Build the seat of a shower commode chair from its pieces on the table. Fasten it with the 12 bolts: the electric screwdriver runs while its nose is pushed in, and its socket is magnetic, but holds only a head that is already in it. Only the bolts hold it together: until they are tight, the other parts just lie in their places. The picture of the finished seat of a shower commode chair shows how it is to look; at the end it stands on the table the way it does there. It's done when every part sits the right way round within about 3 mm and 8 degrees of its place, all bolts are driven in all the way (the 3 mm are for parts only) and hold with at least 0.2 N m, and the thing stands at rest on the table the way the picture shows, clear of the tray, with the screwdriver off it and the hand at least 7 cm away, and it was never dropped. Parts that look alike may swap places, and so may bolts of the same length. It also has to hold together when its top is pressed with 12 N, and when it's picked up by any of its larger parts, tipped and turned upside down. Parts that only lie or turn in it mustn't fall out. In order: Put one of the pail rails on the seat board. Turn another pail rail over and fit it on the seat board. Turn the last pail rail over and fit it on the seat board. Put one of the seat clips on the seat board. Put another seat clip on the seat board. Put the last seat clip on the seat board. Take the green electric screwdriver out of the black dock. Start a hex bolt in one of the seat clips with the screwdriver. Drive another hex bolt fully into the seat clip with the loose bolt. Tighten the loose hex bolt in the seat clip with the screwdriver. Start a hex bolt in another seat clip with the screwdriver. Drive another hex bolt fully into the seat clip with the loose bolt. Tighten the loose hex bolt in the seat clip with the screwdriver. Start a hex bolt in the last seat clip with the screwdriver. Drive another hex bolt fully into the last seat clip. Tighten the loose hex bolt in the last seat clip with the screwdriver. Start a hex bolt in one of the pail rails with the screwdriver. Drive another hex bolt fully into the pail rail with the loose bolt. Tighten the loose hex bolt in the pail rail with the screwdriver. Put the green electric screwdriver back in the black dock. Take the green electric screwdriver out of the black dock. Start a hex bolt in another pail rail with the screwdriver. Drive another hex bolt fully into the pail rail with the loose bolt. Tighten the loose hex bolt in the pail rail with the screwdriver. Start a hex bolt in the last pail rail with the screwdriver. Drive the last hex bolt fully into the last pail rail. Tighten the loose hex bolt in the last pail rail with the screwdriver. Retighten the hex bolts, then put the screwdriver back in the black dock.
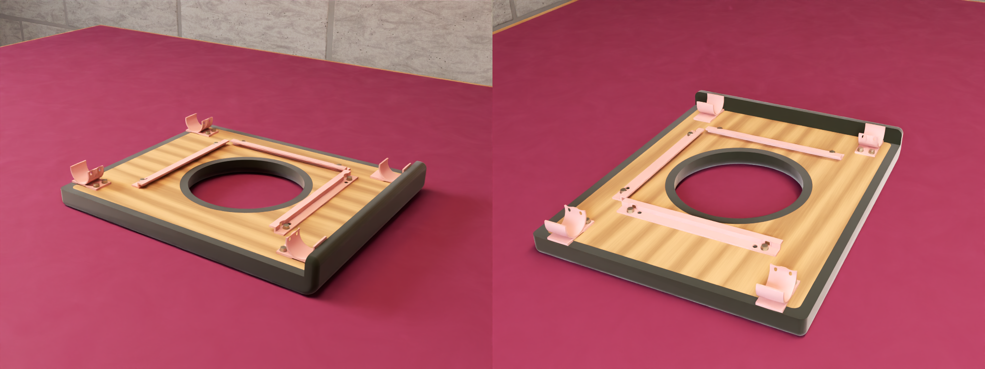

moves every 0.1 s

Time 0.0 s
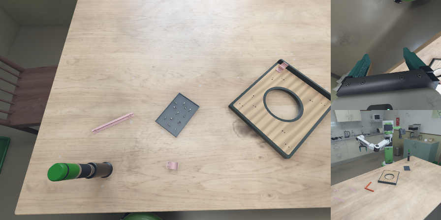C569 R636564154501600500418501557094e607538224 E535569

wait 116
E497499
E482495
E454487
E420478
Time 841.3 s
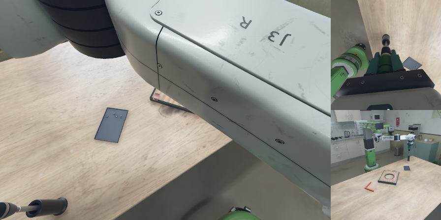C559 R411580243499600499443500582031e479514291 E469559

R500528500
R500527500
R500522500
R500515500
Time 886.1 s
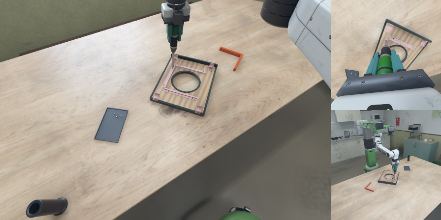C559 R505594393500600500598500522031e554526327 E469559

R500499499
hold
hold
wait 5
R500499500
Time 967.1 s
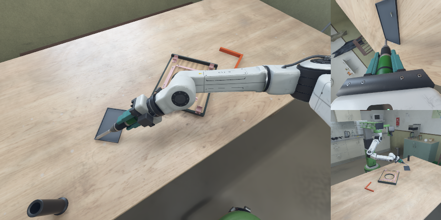C559 R459611303422561488562576484031e586562312 E469559

R473469492505499470500
R464469491506500467500e403444532
R459472492506501466500e394462514
R458479491506501466500
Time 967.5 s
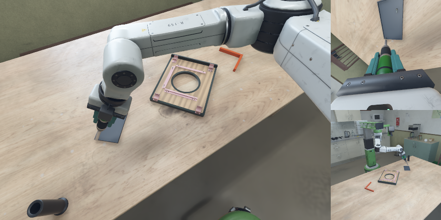C559 R446600300458591494590541489031e549539326 E469559

R457483490506500467500
R462487490505500473500
R474492491503500481500
R486497495502500489500
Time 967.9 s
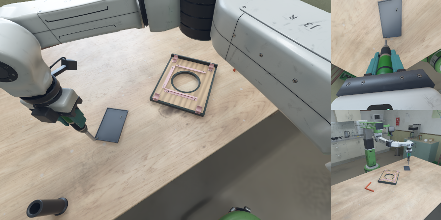C559 R431594296497600500599503490031e511526317 E469559

hold
R499499499
hold
hold
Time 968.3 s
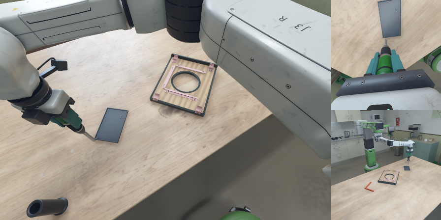C559 R429594295501600501600499491031e507526315 E469559

hold
hold
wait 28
Re501507500
Re501516500
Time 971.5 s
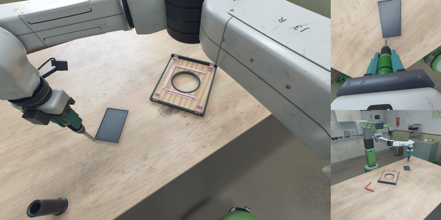C559 R429594295501600501600499491031e507527315 E469559

Re502522499
Re501524498
Re501522498
R502500500500497501500
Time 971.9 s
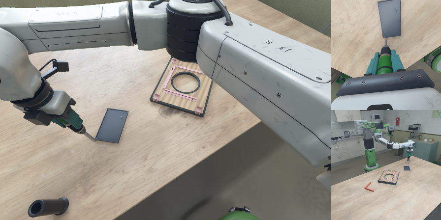C559 R429595295501600501600499490031e508538315 E469559

R505499501500492503500
R510499502500484507500
R515502503500476510500
R518502504501470513500e542514514
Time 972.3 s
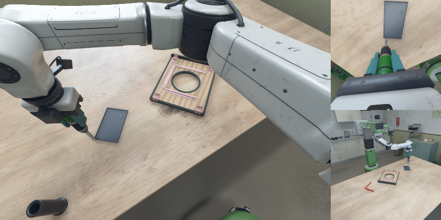C559 R433594296491600500599509513031e517539319 E469559

R519502504502467514500
R520503504504467515500
R520505505506467515500
R520507506508467516500
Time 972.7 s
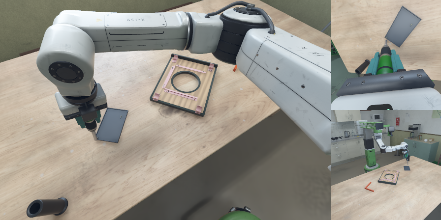C559 R441597298470595496577526558031e537546323 E469559

R519507506510467516500
R518508505512468516500
R517508504513469517500
R518510505515470517500
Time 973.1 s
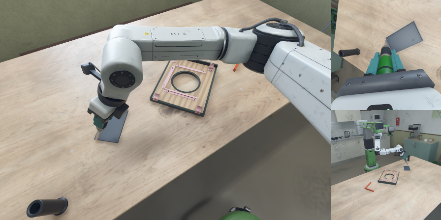C559 R448600301450587493535527590031e558554322 E469559

R518511505516471517500
R517511505518472517500
R516512505519473518500
R515512505520475517500
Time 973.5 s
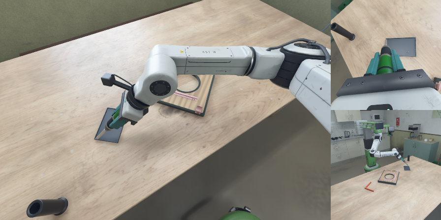C559 R455606303433574489490505599031e577562315 E469559

R514512505521477517500
R512512504521479516500
R511512504520482515500
R509511503519484514500
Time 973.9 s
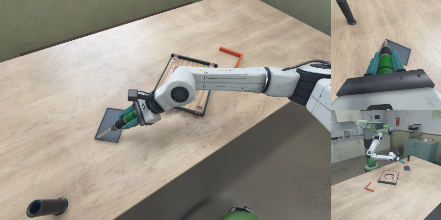C559 R461611305421560487463471589031e589569306 E469559

R507510502516488512500
R504509501512491509500
R502507500
R500505499502498501500
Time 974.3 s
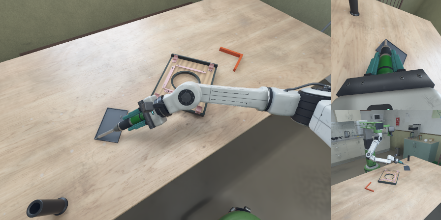C559 R463615305416551486458452577031e593578298 E469559

R500503499
R499502499
R498500499
R497499498
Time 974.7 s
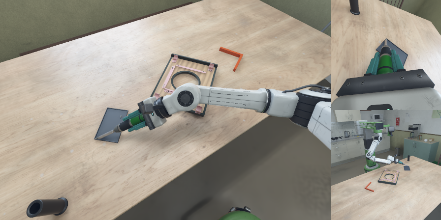C559 R462616305416551485457451576031e592579298 E469559

R496499499
R496500498
R497500498498501500500
R497500498495503499500
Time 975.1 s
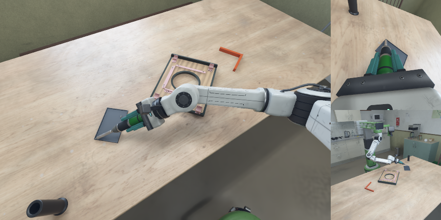C559 R461616305415552486458452577031e591578298 E469559

R497500498488507498500
R498500498480511497500
R498499498473515497500
R498499498469518496500
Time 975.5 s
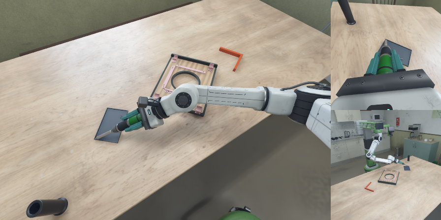C560 R465621306416552486470475592031e596582300 E469559

R498499497468519495500
R498499497468520496500e498500500
R498499498467520496500
R498499498467519496500
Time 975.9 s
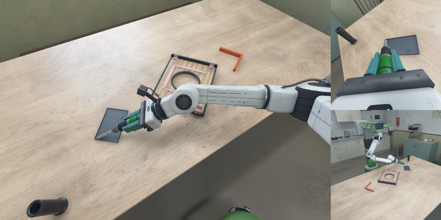C559 R461617305415552488499521598031e591576300 E469559

R498500498467519496500
R498500498467519496500
R498500498467519495500
R498500498467520495500e498499501
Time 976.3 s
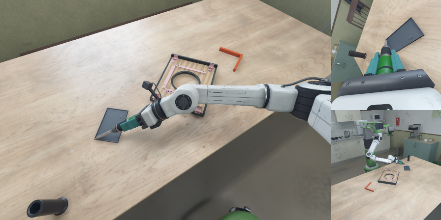C559 R460617305415551488527562574031e591575301 E469559

R499500498467519494500
R499500498467519494500
R499500498467519494500
R498499499468519495500
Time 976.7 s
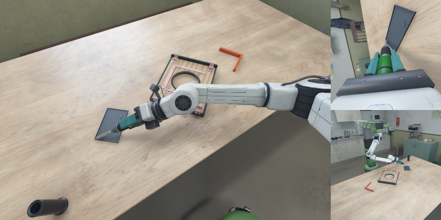C559 R460617304415552488547584527031e591574302 E469559

R498499499471517495500
R498498499475514496500
R498498499483509497500
R499498499490505498500e499502500
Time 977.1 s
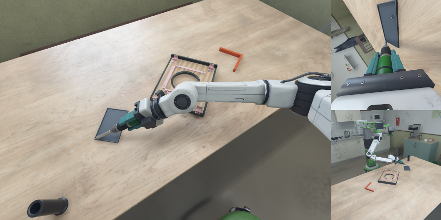C559 R460616305416553488554583487031e590573303 E469559

R501495499
R501490498498500497500
R496482497501500490500
R487476494503499481500
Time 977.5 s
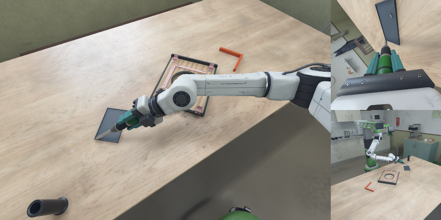C559 R460612304420559488560578483031e588566309 E469559

R476469492504499473500
R467467491505500468500e409436540
R461470490506501466500
R458476489506501466500e390455505
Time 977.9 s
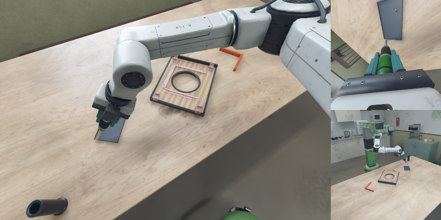C559 R447600300454589493589545488030e553538326 E469559

R457480489506500468500
R460486489505500470500
R470491491504500478500
R481495494503500487500
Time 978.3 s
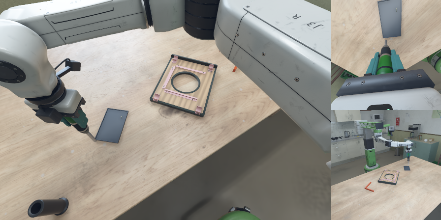C559 R431595296495600499599505490031e512527318 E469559

R492497498502500494500
R497498499
hold
hold
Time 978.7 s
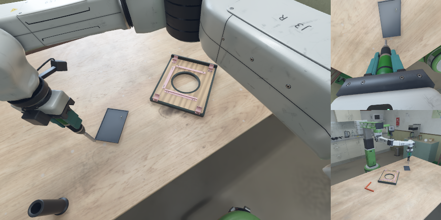C559 R429594295501600501600499490031e507525315 E469559

hold
hold
hold
hold
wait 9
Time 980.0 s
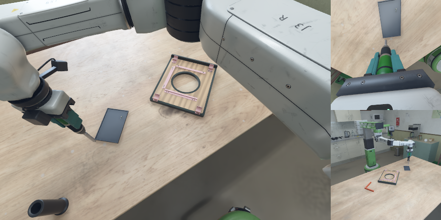C559 R429594295501600501600499490031e507526315 E469559

hold
hold
hold
hold
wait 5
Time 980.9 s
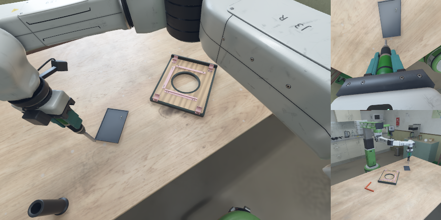C559 R429594295501600501600499490031e507526315 E469559

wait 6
R500497500
R500492500
R501484500
R501476501
